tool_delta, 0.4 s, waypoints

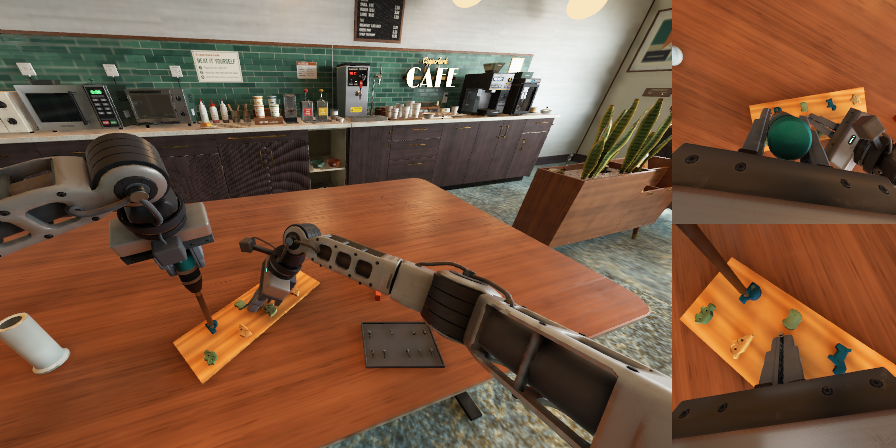R -188 431 369, -58 81 -9, -18 -1 98, 3. L -264 269 319, -20 92 35, 86 0 51, 33. Base. Head -10 31. Camera 454, 0 51 86, 100 0 0

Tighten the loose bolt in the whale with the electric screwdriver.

R489499509501497501503 L500501502500500500490 B500500500
